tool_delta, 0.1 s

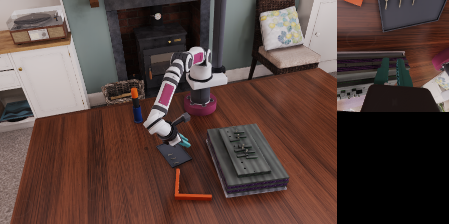R 32 729 791, 43 78 46, -36 -31 88, 12. Camera 1604, -3 59 81, 100 5 0

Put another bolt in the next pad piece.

R545510514512486485500
